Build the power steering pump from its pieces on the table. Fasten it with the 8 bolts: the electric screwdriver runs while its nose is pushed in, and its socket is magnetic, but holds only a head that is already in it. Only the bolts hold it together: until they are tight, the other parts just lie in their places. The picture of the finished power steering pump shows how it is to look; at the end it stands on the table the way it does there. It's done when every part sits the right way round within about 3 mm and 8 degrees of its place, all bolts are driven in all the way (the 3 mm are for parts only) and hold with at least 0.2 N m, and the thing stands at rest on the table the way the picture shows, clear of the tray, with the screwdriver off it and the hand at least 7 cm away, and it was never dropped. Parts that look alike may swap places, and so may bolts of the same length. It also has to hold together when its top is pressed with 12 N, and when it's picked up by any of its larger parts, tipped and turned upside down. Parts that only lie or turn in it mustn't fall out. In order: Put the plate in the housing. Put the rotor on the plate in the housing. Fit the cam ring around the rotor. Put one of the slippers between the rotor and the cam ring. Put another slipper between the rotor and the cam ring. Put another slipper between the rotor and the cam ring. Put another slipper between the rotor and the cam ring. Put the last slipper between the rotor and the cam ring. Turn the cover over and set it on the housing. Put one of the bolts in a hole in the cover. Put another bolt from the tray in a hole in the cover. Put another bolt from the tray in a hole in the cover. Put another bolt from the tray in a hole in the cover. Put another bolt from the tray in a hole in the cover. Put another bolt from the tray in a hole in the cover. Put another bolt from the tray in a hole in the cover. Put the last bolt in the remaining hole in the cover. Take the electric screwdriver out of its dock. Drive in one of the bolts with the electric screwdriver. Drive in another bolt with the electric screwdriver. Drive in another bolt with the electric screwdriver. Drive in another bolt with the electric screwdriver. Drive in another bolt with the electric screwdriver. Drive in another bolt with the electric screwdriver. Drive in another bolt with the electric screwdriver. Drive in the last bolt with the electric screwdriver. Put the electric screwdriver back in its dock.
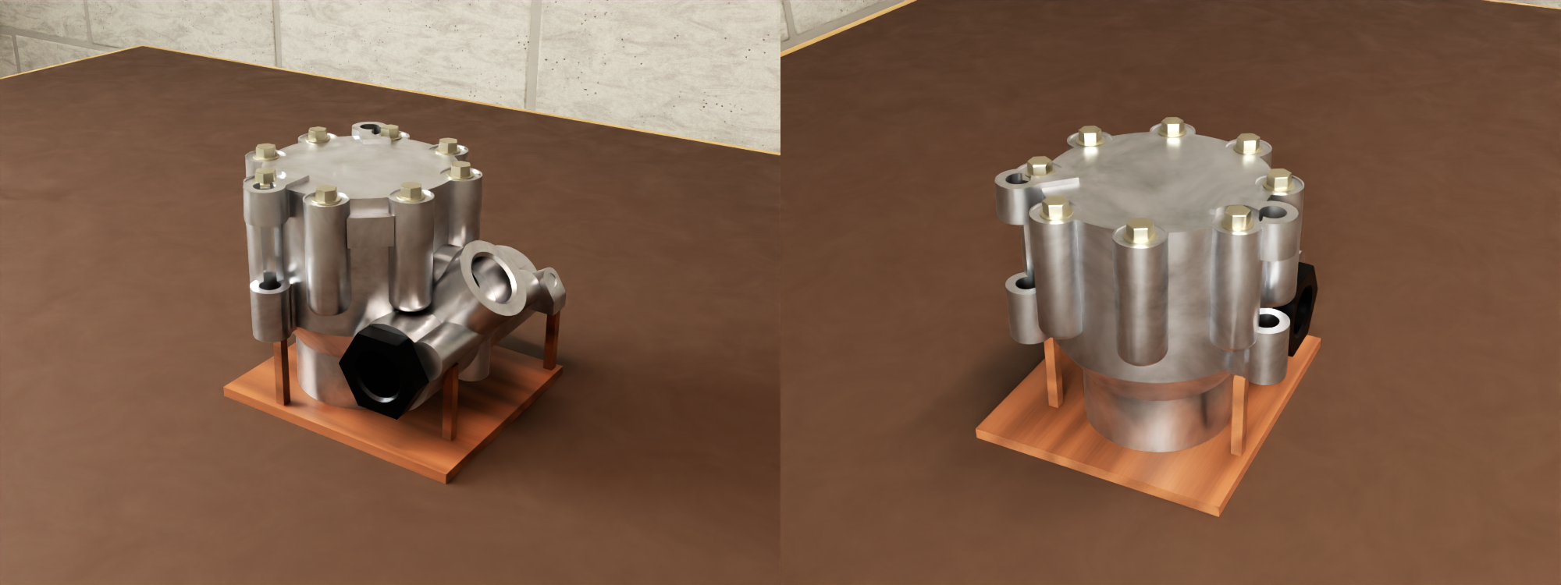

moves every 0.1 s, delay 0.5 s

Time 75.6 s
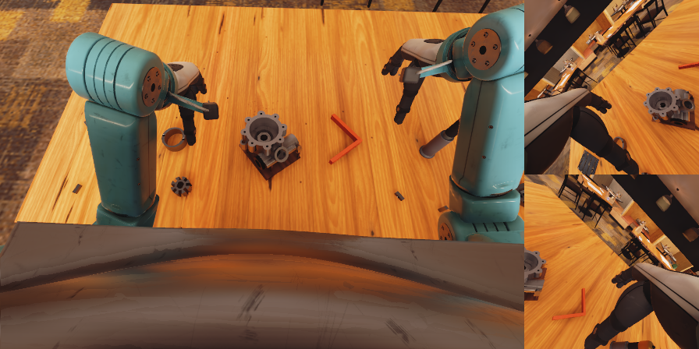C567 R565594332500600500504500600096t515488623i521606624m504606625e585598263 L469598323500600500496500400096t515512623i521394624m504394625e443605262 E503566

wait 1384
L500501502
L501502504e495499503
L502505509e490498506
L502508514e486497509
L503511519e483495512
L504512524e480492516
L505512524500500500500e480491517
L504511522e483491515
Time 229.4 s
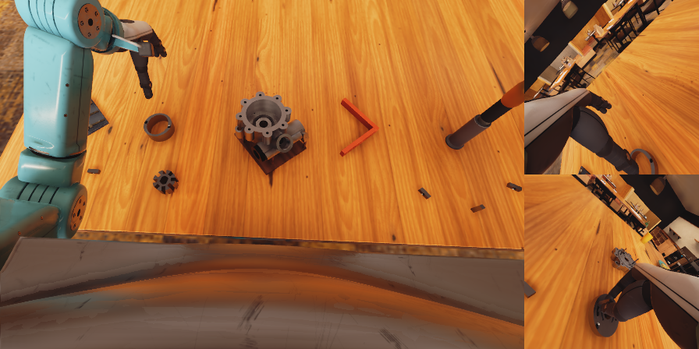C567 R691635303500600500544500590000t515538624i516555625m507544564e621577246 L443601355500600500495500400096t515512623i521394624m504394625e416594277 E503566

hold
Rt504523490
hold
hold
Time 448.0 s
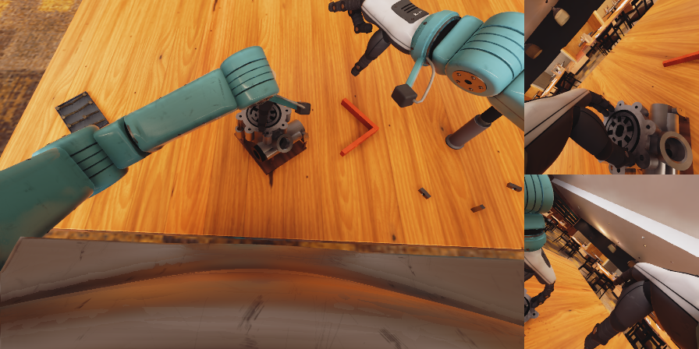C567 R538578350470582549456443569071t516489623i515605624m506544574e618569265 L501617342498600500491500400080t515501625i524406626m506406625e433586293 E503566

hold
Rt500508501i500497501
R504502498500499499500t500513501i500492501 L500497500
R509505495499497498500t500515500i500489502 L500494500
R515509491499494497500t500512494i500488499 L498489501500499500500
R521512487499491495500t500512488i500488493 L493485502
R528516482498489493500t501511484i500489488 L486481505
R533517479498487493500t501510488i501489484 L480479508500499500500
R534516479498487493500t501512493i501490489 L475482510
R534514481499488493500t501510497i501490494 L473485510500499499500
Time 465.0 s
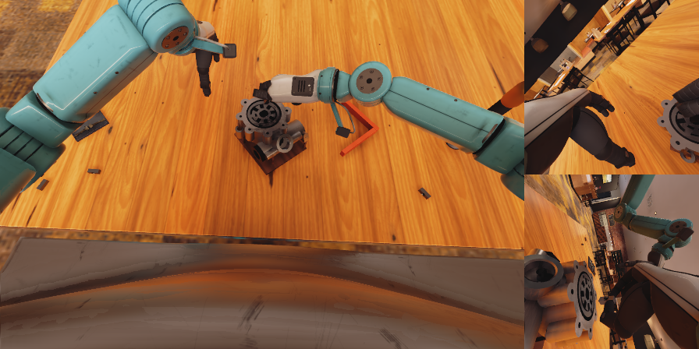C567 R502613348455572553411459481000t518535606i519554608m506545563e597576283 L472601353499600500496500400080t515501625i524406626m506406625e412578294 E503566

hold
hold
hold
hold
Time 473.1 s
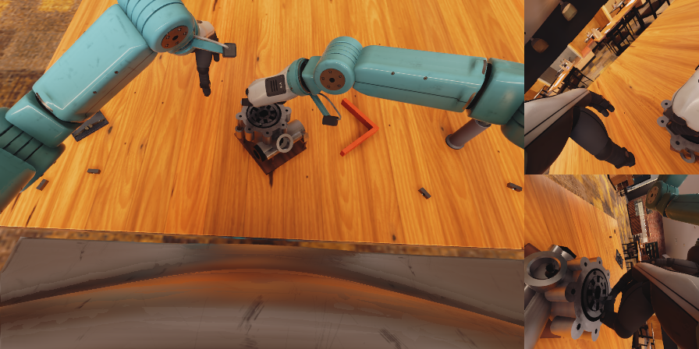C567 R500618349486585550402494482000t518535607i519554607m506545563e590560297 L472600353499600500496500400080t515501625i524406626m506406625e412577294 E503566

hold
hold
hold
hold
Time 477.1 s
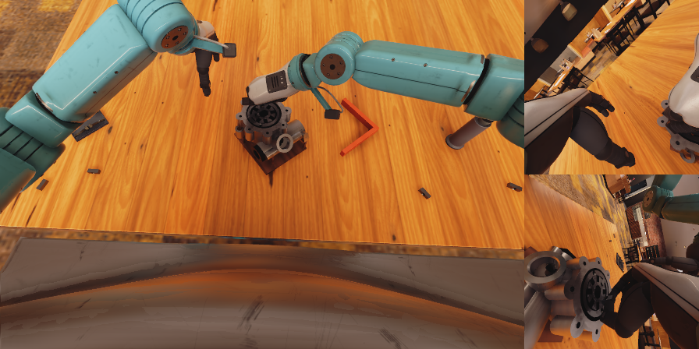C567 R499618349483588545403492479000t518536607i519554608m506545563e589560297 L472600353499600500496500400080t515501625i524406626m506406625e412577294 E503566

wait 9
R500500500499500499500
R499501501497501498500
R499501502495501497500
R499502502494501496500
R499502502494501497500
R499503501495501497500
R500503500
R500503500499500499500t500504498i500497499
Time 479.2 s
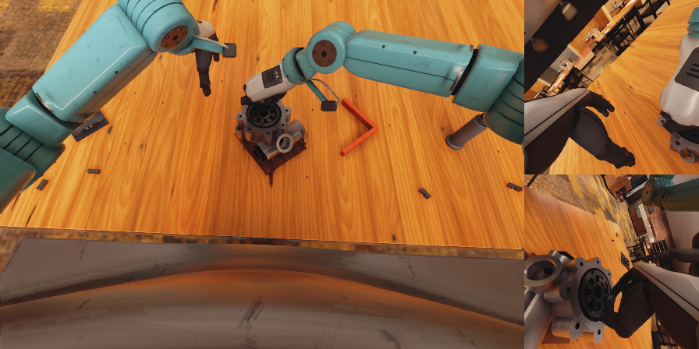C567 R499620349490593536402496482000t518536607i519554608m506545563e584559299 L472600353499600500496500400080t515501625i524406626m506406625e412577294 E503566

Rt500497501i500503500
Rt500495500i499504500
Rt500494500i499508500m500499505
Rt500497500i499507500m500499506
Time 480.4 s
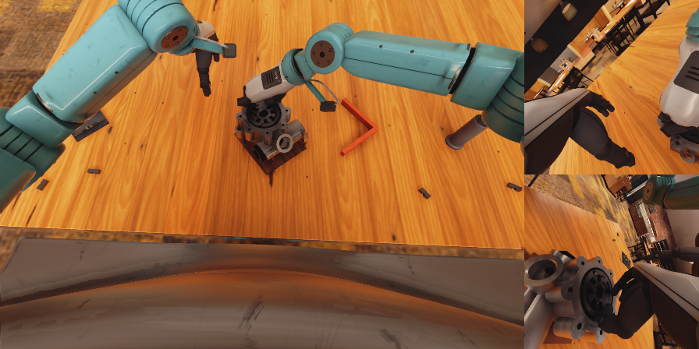C567 R499621349490593536402497481009t517530607i518564608m507544571e583558300 L472600354499600500496500400080t515501625i524406626m506406625e412578294 E503566

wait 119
Lt500501500i499497500m499507499
Lt500505500i496494500m498524491
Lt500508499i494491499m499544471
Lt500509498i493492498m501541457
Lm502524464
hold
Li499499500m500502493
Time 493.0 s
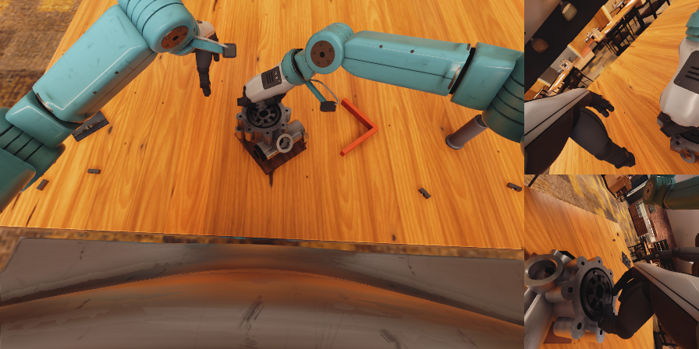C567 R499621349490593536402497482009t517530607i518564608m507544574e583558300 L472600354499600500496500400080t515502625i523404626m506410625e412578294 E503566

Lm500501494
hold
Lm500500497
hold
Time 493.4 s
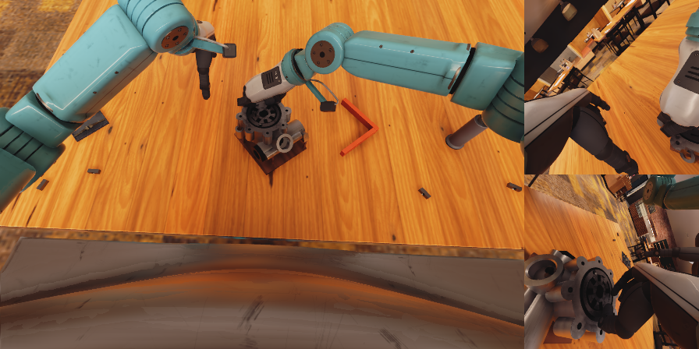C567 R499621349490593536402497482009t517530607i518564608m507544574e583558300 L472600354499600500496500400071t515511623i516395624m506455582e412578294 E503566

hold
hold
Le503504499
Le512515494
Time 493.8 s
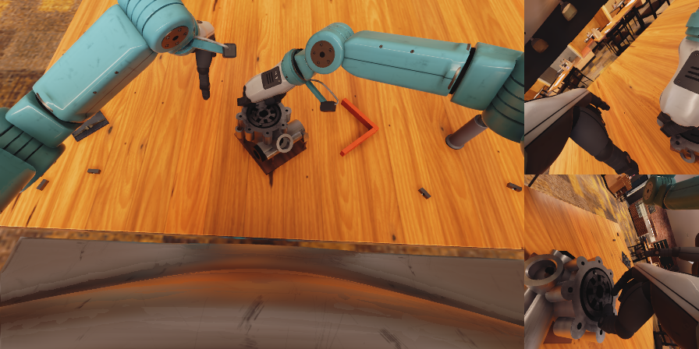C567 R499621349490593536402497482009t517530607i518564608m507544574e583558300 L472600354499600500496500400072t515512623i515394624m506457574e412578294 E503566

Le523525488
Le529528485
L500500500500500500500e533526485
Le535524485
Le537520485
Le539517485
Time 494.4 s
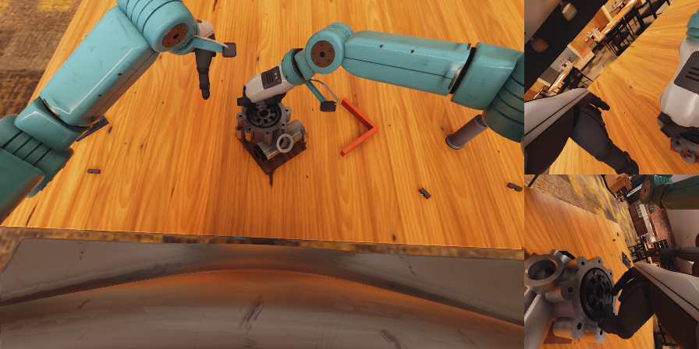C567 R499621349490593536402497482009t517530607i518564608m507544574e584558300 L472600353500600500496500400072t515512623i515394624m506457574e414580292 E503566

Le537513487
hold
L500500500
hold
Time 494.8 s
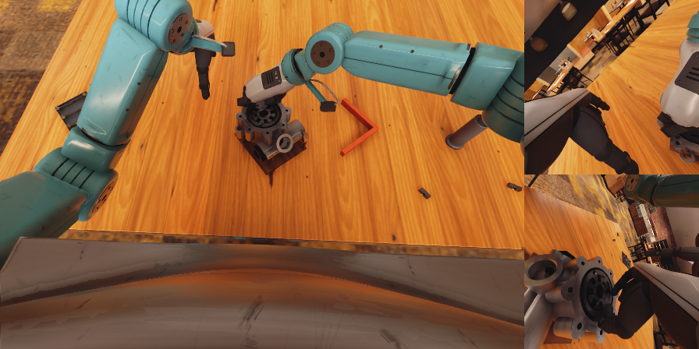C567 R499621349490593536402497482009t517530607i518564608m507544574e583558300 L472600354500600500496500400072t515512623i515394624m506457574e428591286 E503566

hold
hold
hold
hold
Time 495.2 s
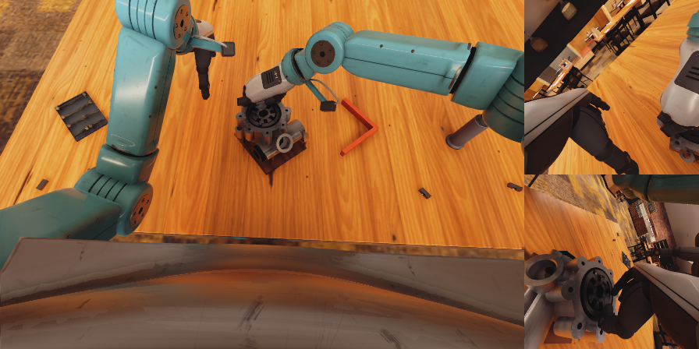C567 R499621349490593536402497482009t517530607i518564608m507544574e583558300 L472600353500600500496500400072t515512623i515394624m506457574e441596281 E503566

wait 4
R500498500 L498501499500499499500t500489502i500505502
R500496500 L493503497500498499500t500484501i500511501
R501491500 L486505494500496498500t500484497i500511501e484503493
R502485500 L478506491500494496500t500488491i500511497e471503491
R504476501 L470509488500491494500t501488484i500512489e459504486
R507469501 L462512485500488492500t500491486i500514483e458506478
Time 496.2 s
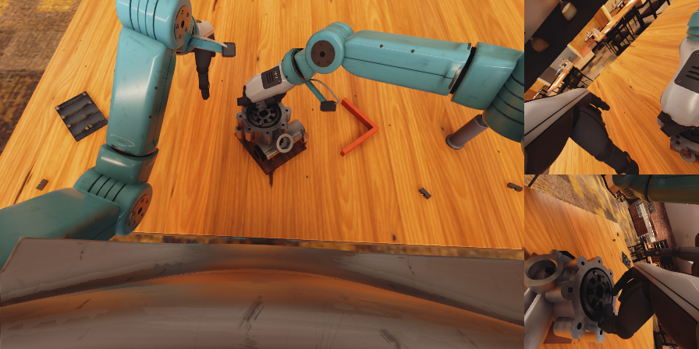C567 R499621349490593536402497482009t517530607i518564608m507544574e584558300 L472600353500600500496500400071t515512623i515395624m506457574e441596281 E503566

R513465501 L457512483501487491500t501489491i501511486
R518462500 L454512482501486491500t501488496i501510492
R525463500 L453512481502486492500t501490499i501510498
R530466501 L452511481502485492500t501492499i501505499
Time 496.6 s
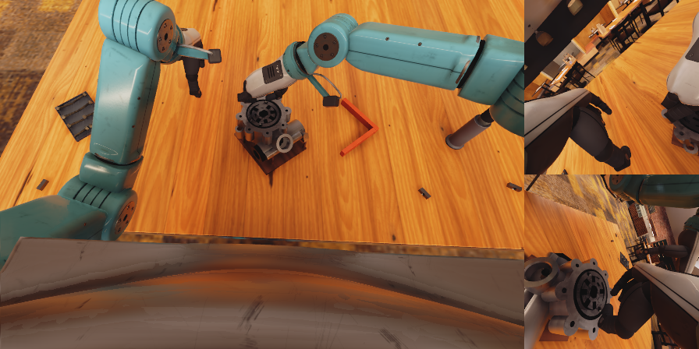C567 R500616349490593536402497482009t517530607i518564608m507544574e585556300 L465603351504600500503500400044t516492619i516410624m506457574e434598278 E503566

R535470502 L452511480502485492500i500505500
R539472503e526485487 L453511479503485492500t499503500i500501500
R541475502 L453512478504486492500t499501499i501507498m500500498
R540477502 L453511479504486492500t500494497i502512495m500500497
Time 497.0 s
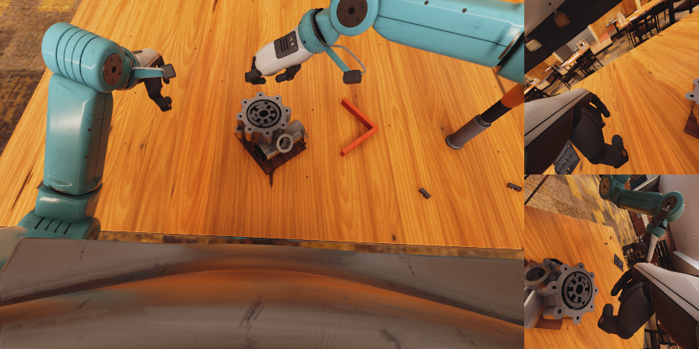C567 R506601350490593536402497482009t517530607i518564608m507544574e591549300 L448608344516599504522500402022t517478607i516426608m506457574e420601266 E503566

R536480502 L453511480504485493500t502487495i503515494m500500497
R530483502 L453512479505485493500i502510497m500500497
R523487501 L453514479505485493500t500504502i498492504m500500502
R515490501 L453514479505485493500t499508504m500500502
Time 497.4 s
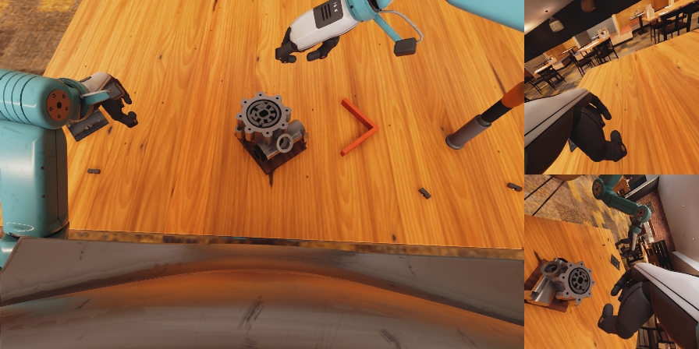C567 R521588350490593536402497482009t517530607i518564608m507544574e601543295 L428612335527596513542500409015t517474606i517431607m506457574e413604249 E503566

R508494501 L454514480506485494500i498490504
L455515481507486494500m500500502
L456517481507486494500
L456520481507485495500
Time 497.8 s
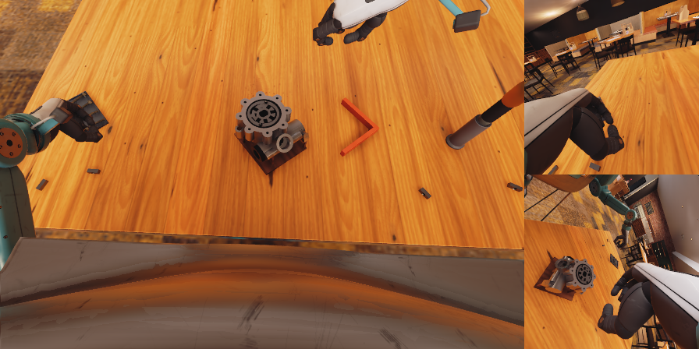C567 R535580351490593536402496481009t517530607i518564608m507544574e610540289 L408616327534591525560500420000t518463602i520446602m506457570e412604231 E503566

L458523481507485495500e504495483
L461526482507485496500e499493483
L464528483507486496500
L469529486507488497500
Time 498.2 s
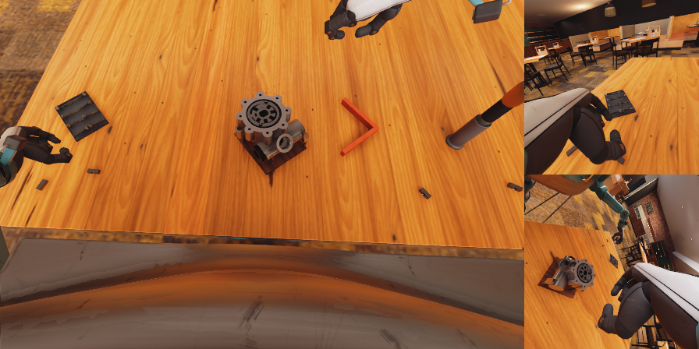C567 R538578351490593536402496481009t517530607i518564608m507544574e611539287 L389622319536584541575500434012t517472606i518434608m506457573e415603220 E503566

L477527489505491498500
L485523493504493499500
L491517496502495499500
L496511498
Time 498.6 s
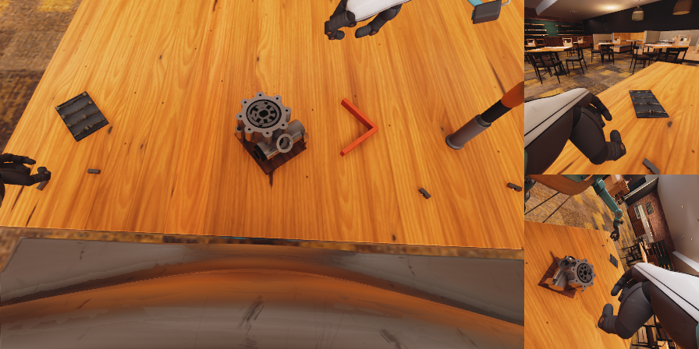C567 R538578351490593536402497481009t517530607i518564608m507544574e611539288 L371632312531577556587500451012t517472606i518434608m506457574e416601213 E503566

L498506499500499500500
hold
hold
hold
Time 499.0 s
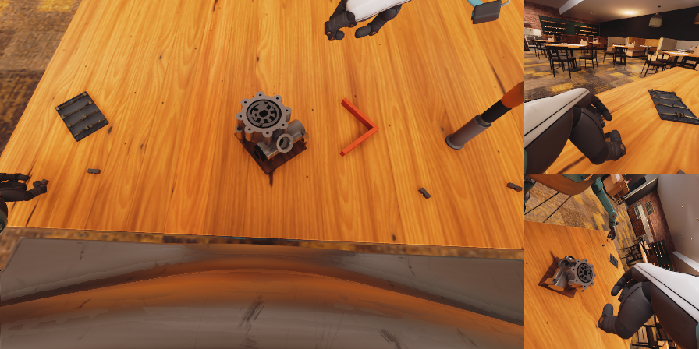C567 R538578351490593536402497481009t517530607i518564608m507544574e611539288 L362642308526571565593500462012t517472606i518434608m506457574e418602212 E503566

hold
hold
hold
hold
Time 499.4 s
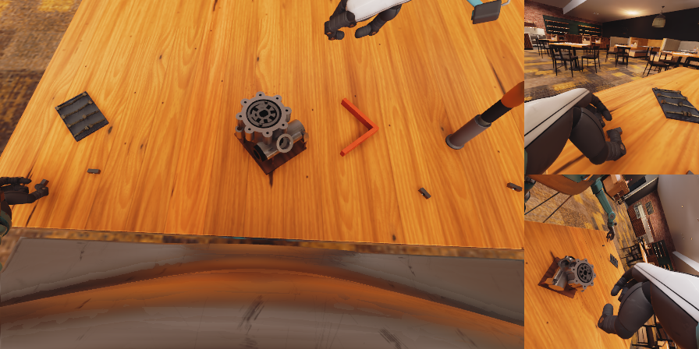C567 R538578351490593536402497481009t517530607i518564608m507544574e611539288 L361645308526571565593500464012t517472606i518434608m506457574e418602213 E503566

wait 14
L501502500
L501505500
L501509500500499500500
L500510500e499499500
L500509500500499500500e496498498
L500507499500499500500
Le498499498
hold
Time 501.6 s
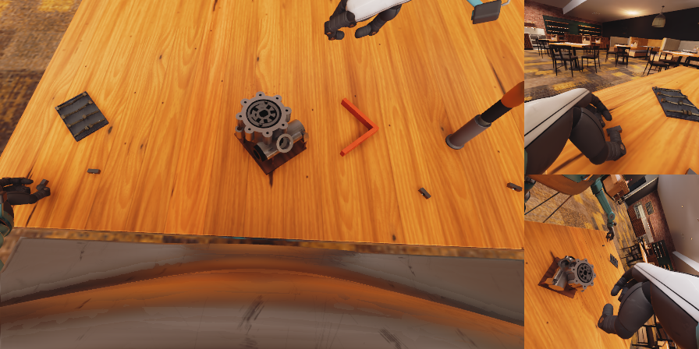C567 R538578351490593536402497481009t517530607i518564608m507544574e611539288 L362646308526571565593500464012t517472606i518434608m506457574e418602213 E503566

hold
hold
hold
hold
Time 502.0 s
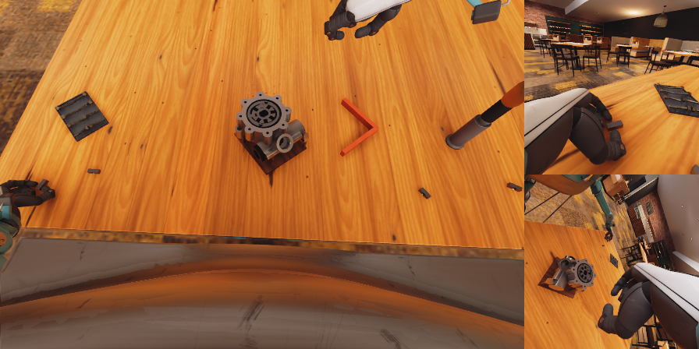C567 R538578351490593536402497481009t517530607i518564608m507544574e611539288 L362649308525571566594500465012t517472606i518434608m506457574e417602213 E503566

hold
hold
hold
hold
hold
hold
L500501500
L500502500
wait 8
Lt500495500i500505500
L500501500
hold
Li501505500
Li501505500
Lt500498500
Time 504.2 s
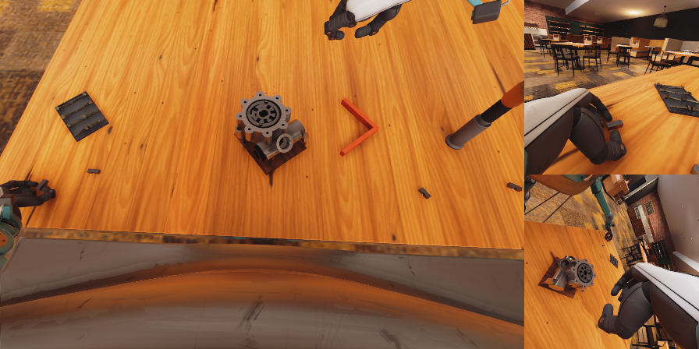C567 R538578351490593536402497481009t517530607i518564608m507544574e611539288 L362649308524571566594500465012t517472606i518434607m506457574e417601212 E503566

Lt500497500i500505500
Lt500497500i500505500
Lt500501500i500501500
Lt500499498i501502498m500500499
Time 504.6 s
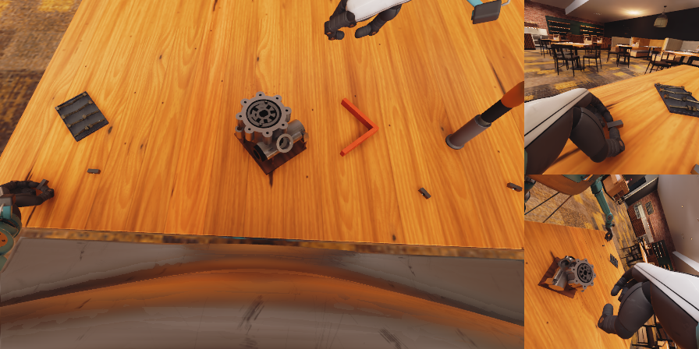C567 R538578351490593536402497481009t517530607i518564608m507544574e611539288 L362650308524571566594500465004t518467606i518440608m506457574e417601212 E503566

L500500500t500496497i501504497m500500497
L500497500t500494497i501505497
L500493500m500500497
L500489500t501494498i501506497m500500497
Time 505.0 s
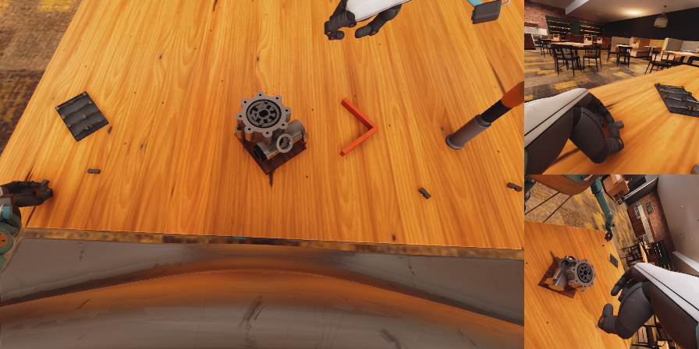C567 R538578351490593536402497481009t517530607i518564608m507544574e611539288 L362649308524571566594500465001t518466607i518444608m506457574e417601212 E503566

L500489500m500500497
L500492500i501507497m500500497
L500495500t500494498m500500497
Lm500500497
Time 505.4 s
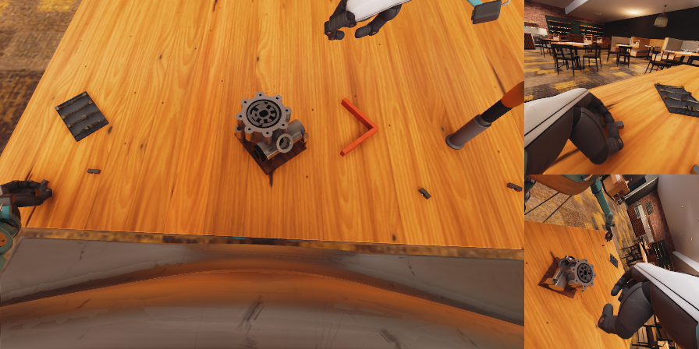C567 R538578351490593536402497481009t517530607i518564608m507544574e611539288 L362649308525571566594500465000t518465605i519444608m506457571e417601212 E503566

Lm500500497
Lm500500497
Lm500499498
hold
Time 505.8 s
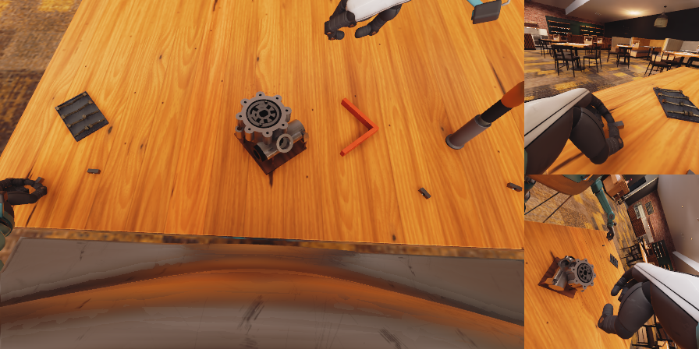C567 R538578351490593536402497481009t517530607i518564608m507544574e611539288 L362645308524571566594500465000t518465606i519444608m506457568e417601211 E503566

Lm500499499
Lm500499499
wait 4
Li501507496
hold
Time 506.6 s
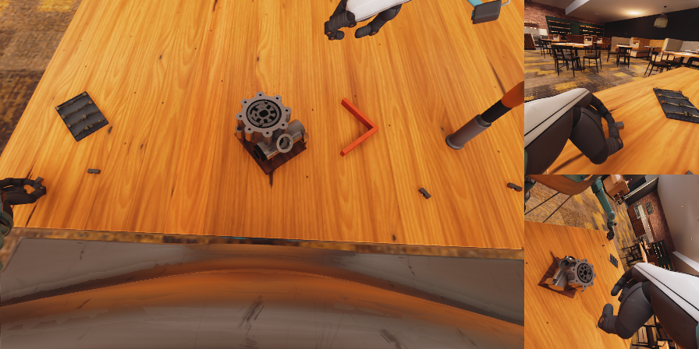C567 R538578351490593536402497481009t517530607i518564608m507544574e611539288 L362645308524571566594500465001t518465606i519444608m506455563e417601211 E503566

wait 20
Li502507495
hold
hold
hold
hold
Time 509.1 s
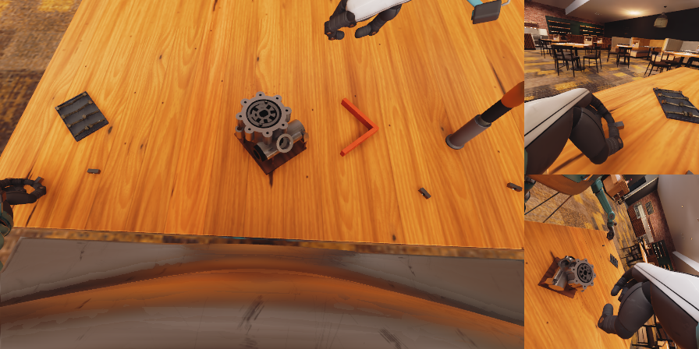C567 R538578351490593536402497481009t517530607i518564608m507544574e611539288 L362645308525571566594500465001t518465606i519444608m506455563e417601211 E503566

hold
Lt501495498
L503498501500501500500i500506496
L506497502499503501500t501496499
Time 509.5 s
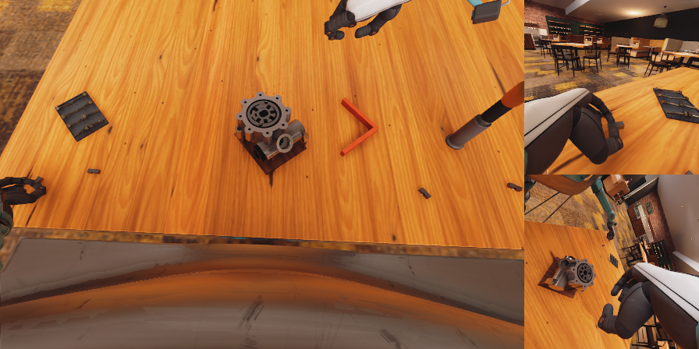C567 R538578351490593536402497481009t517530607i518564608m507544574e611539288 L362645308525571566594500465001t518465606i520444608m506455563e417601211 E503566

L512494503497506501500i500505497
L517490505495508501500
L524486507493511502500
L530484509492514503500
L534482510492516503500
L536482510492517503500
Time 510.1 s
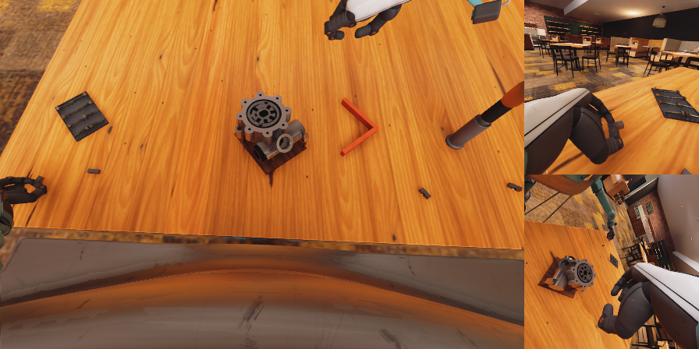C567 R538578351490593536402497481009t517530607i518564608m507544574e611539288 L363644308525572565593500464001t518465606i519444608m506455563e417601211 E503566

L537482510491517504500
L537483511492517504500
L537484512492517505500
L537485512492517505500
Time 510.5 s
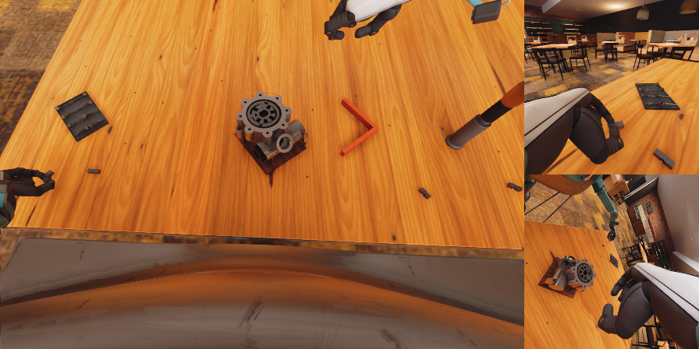C567 R538578351490593536402497481009t517530607i518564608m507544574e611539288 L373639310532578554587499450001t518465606i519444608m506455562e415600210 E503566

L538485511493517506500
L539486511493517506500
L539486512494517506500
L539487512494517507500
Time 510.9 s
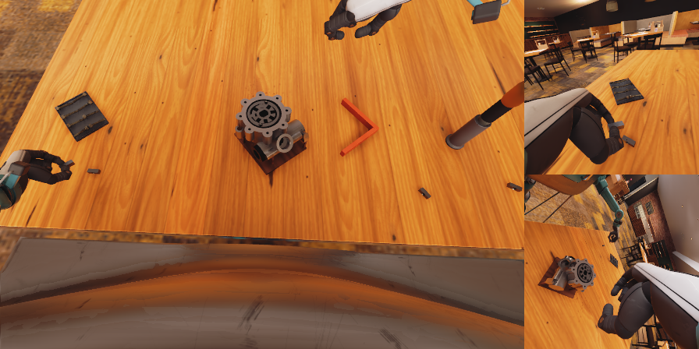C567 R538578351490593536402497481009t517530607i518564608m507544574e611539288 L388632314538586535572496431001t518465606i519444608m506455562e409598211 E503566

L540488511494517507500
L540489510495517507500
L540488511496517508500
L540489511496517508500
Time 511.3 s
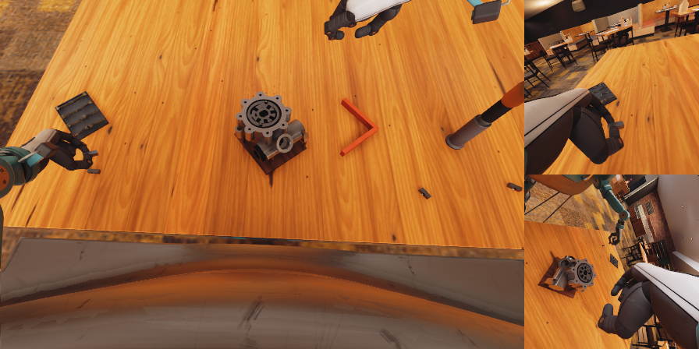C567 R538578351490593536402497481009t517530607i518564608m507544574e611539288 L405626318536592516554494416001t518465606i519444608m506455562e403597218 E503566

L540489511496517508500
L541490511497517509500
L542491511498517509500
L542492510498517509500
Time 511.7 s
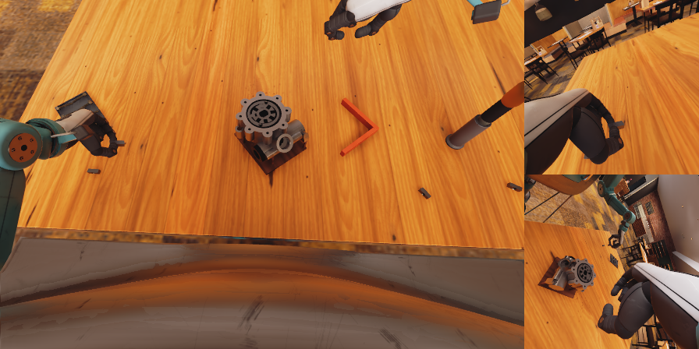C567 R538578351490593536402497481009t517530607i518564608m507544574e611539288 L421621322528596501533491406001t518465606i519444608m506455562e398597232 E503566

L541492509499516508500t500497498
L542492509499516508500
L542493509500517509500
L542494509501517509500t500496499
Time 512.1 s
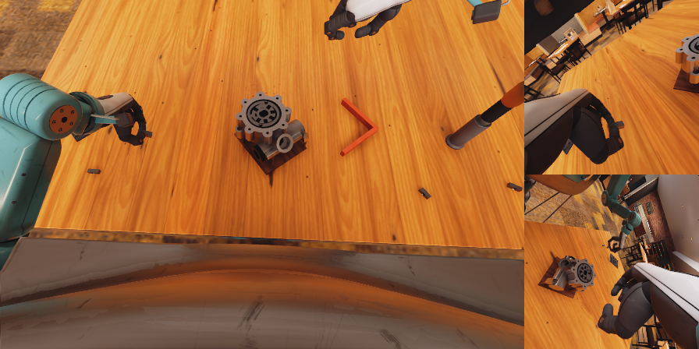C567 R538578351490593536402497481009t517530607i518564608m507544574e611539288 L437617326514599490511489401001t518465606i519445608m506455562e399597250 E503566

L542495508501517509500i501504498
L542495509502517509500
L542497509502517509500
L542498509503517508500
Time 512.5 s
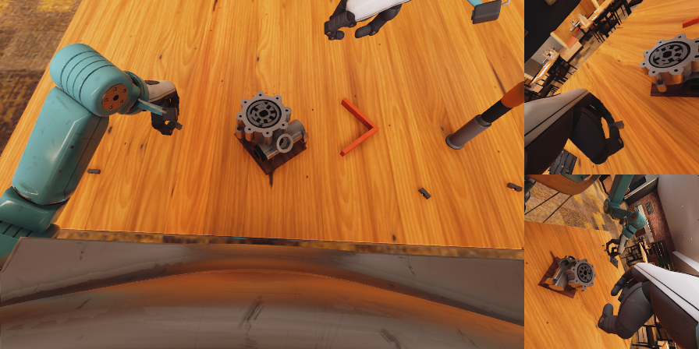C567 R538578351490593536402497481009t517530607i518564608m507544574e611539288 L454614330498599487489487402001t518466606i519445608m506455562e408596266 E503566

L540500508503516508500
L538502507504515507500e523489518
L533505506504513506500e515487517
L527508505503511505500
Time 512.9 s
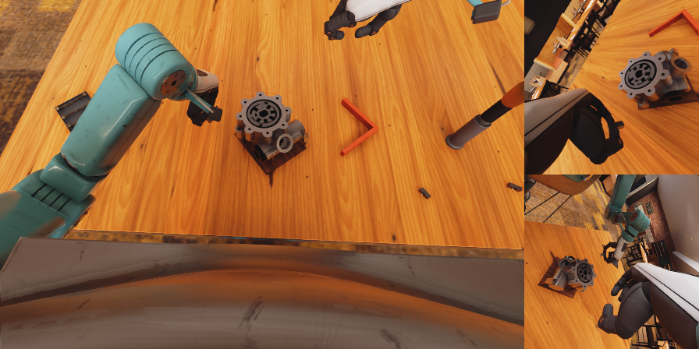C567 R538578351490593536402497481009t517530607i518564608m507544574e611539288 L471611334481598491467485407001t518465606i519445608m506455562e419594280 E503566

L518509503502508503500
L512508502501505501500
L505507501
L502505501
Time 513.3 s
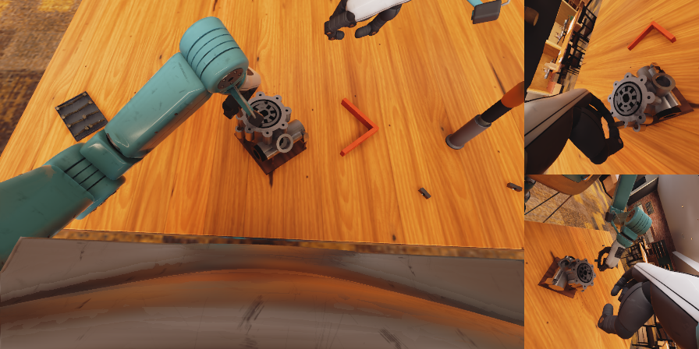C567 R538578351490593536402497481009t517530607i518564608m507544574e611539288 L488611338468595501448483416001t518465606i519445608m506455562e431590288 E503566

L500503500500500500500
hold
hold
hold
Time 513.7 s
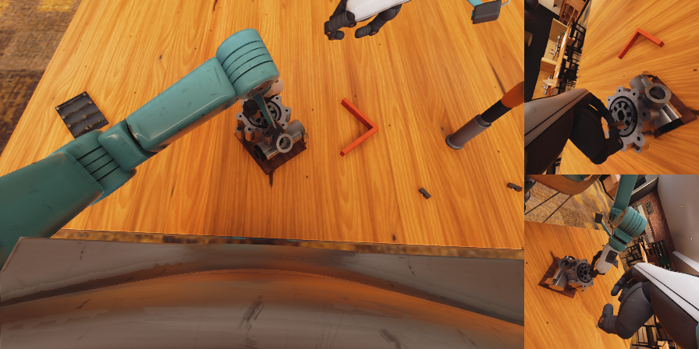C567 R538578351490593536402497481009t517530607i518564608m507544574e611539288 L496615339463593508439482423001t518465606i519445608m506455562e435587291 E503566

hold
hold
hold
hold
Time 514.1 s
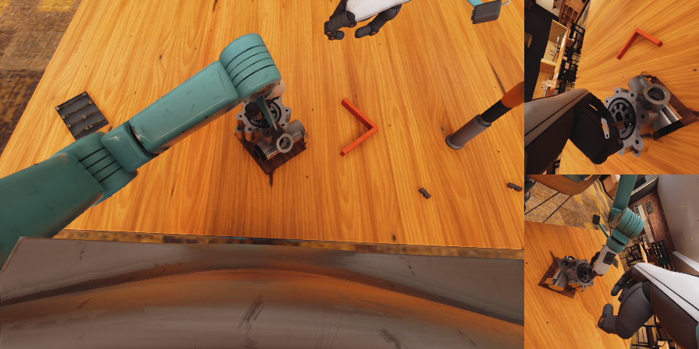C567 R538578351490593536402497481009t517530607i518564608m507544574e611539288 L497616340463593508439483423001t518465606i519445608m506455562e436588291 E503566

hold
hold
hold
hold
hold
Lt501496498
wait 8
